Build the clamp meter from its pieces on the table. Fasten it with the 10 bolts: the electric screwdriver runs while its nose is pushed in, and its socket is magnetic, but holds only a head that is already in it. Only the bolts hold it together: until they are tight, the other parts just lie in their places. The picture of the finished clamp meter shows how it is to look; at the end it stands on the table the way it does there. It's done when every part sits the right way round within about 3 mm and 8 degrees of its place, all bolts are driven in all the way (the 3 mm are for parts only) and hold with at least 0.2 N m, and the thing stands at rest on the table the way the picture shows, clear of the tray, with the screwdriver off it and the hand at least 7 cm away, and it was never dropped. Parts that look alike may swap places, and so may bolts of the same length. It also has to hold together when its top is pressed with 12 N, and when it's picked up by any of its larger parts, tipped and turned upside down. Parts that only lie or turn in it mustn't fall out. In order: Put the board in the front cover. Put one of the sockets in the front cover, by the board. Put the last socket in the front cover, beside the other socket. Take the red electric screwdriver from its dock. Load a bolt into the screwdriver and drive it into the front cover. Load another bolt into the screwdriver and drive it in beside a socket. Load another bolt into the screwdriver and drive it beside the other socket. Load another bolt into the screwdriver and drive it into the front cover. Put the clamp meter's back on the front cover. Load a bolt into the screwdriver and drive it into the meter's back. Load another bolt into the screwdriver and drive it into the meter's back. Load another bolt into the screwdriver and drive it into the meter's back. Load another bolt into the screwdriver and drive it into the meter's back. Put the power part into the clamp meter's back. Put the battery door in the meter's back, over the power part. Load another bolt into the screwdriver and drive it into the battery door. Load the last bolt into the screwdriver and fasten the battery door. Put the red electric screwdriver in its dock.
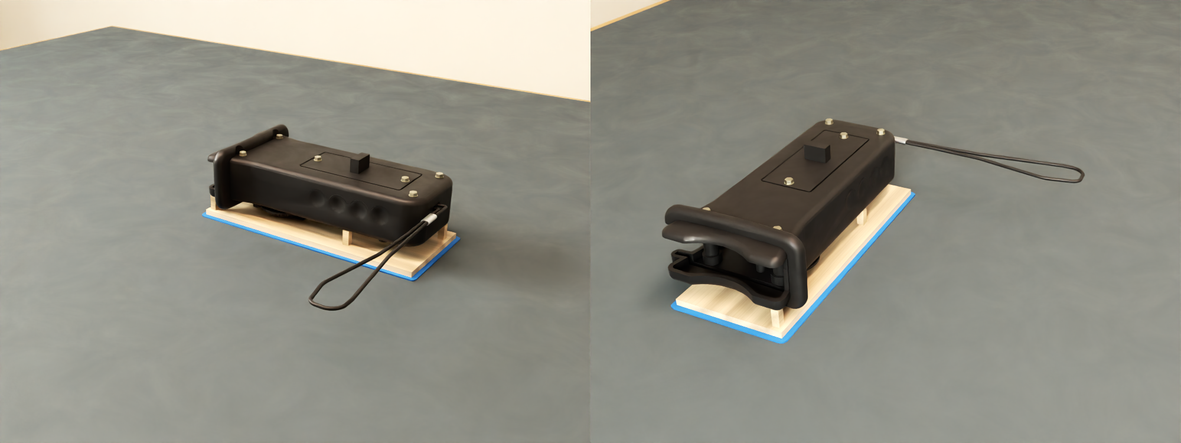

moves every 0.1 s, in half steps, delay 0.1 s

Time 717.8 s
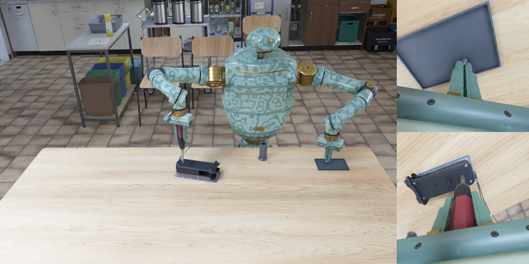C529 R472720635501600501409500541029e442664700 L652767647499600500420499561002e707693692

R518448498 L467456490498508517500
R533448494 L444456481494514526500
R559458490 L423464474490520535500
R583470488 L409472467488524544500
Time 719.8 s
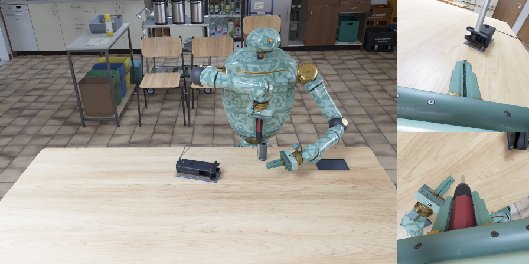C529 R565710619500600502409499541029e502652651 L570754618402516486486500599002e671735680

R522516497
R508508498
R502502500
hold
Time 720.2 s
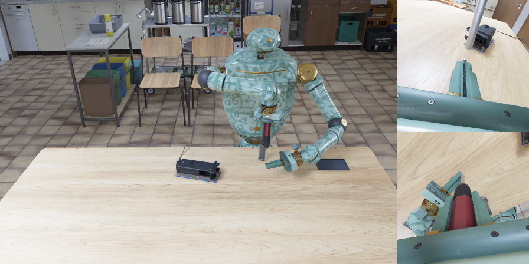C529 R570714618501600502409500541029e505654650 L570754618402516486486500599002e671735680

hold
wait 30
R500498502
R501502504
R501508504
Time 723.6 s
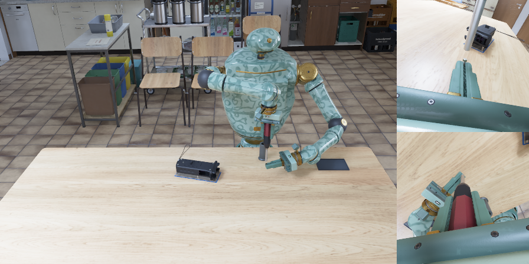C529 R570714618501600502409500541029e505654650 L570754618402516486486500599002e671735680

R500512502
R500516502
R499516502
R499512502
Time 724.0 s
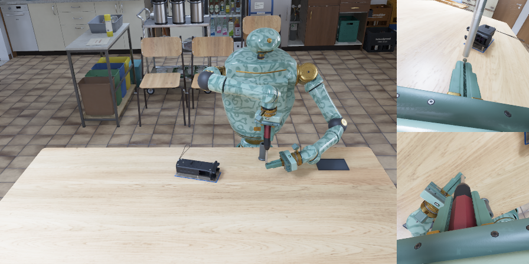C529 R570718618501600502409500541029e505656649 L570754618402516486486500599002e671735680

R500508502 L498494500
R500508502
R500510502 L500492502499500502500
R500512502
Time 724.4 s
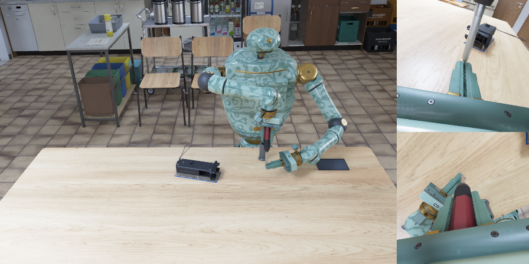C529 R570719618501600502409500541029e505657649 L570754618402517486486500599002e671735680

R500510502500500500500
R500510500
R500510502
R500510502
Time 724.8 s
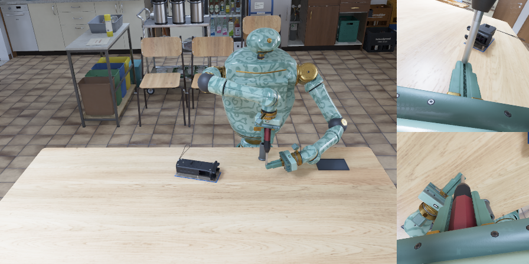C529 R570720618501600503409500540029e505657649 L570754618402517486486500599002e671735680

L498494500
R500504502
R500500502
R500498502
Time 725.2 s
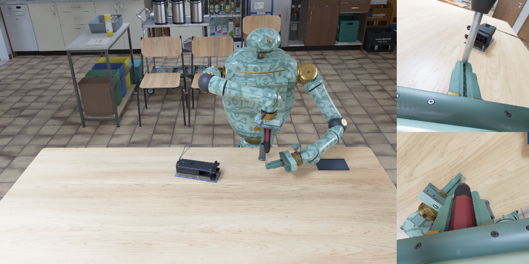C529 R570720618501600502409500540029e505657649 L570754618402517486486500599002e671735680

hold
hold
hold
hold
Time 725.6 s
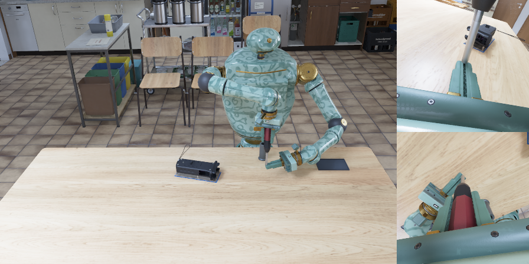C529 R570720618501600502409500540029e505657649 L570754618402516486486500599002e671735680

hold
hold
hold
hold
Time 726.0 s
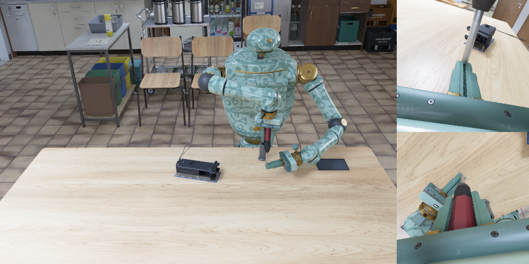C529 R570720618501600502409500540029e505657649 L570754618402516486486500599002e671735680

hold
hold
hold
hold
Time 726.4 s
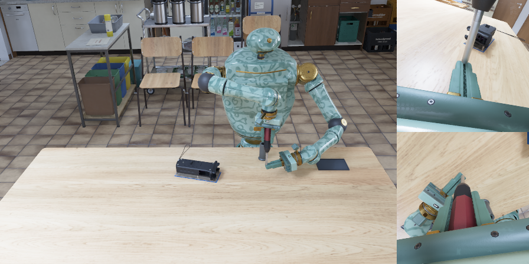C529 R570720618501600502409500540029e505657649 L570754618402516486486500599002e671735680

hold
hold
hold
L499496502500500500515
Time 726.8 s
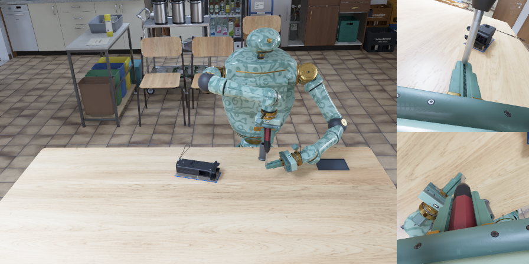C529 R570720618501600502409500540029e505657649 L570754618402516486486500599002e671735680

L500496502500500500513
hold
hold
hold
